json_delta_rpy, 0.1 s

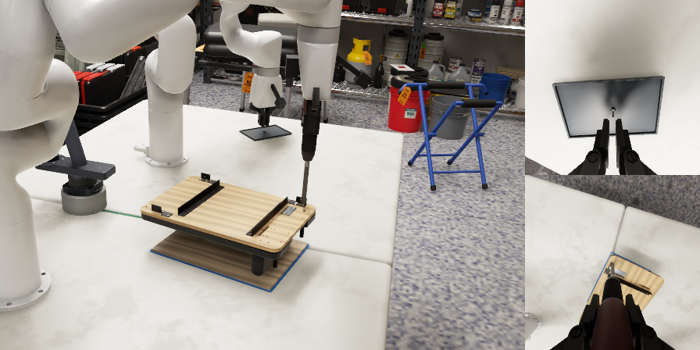R 515 -2 286, 0 0 -100, 26 -97 0, 33. L 256 669 50, -3 2 -100, -71 -70 0, 8. Camera 670 -1010 610, -22 89 -40, 96 26 5

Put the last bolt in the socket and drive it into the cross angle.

{"right": {"position": {"x": 0.0, "y": 0.1, "z": -1.0}, "grip": 0.00}, "left": {"position": {"x": -0.7, "y": 0.1, "z": -4.1}, "rotation": {"roll": 0.0, "pitch": 0.0, "yaw": 0.2}, "grip": 0.10}}
